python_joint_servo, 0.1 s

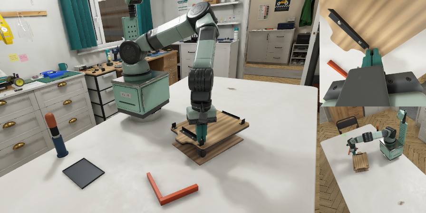R joints -18 67 -58 103 71 55 157, 455 -205 105, 1 1 -100, 77 64 1, 6. Camera 717 -763 517, -57 71 -41, 80 59 -8
arm.servo_j([-0.309, 1.173, -1.005, 1.796, 1.248, 0.968, 2.747])
arm.gripper.move(0.006)

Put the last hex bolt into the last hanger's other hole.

arm.servo_j([-0.296, 1.162, -0.981, 1.794, 1.232, 0.950, 2.754])
arm.gripper.move(0.000)
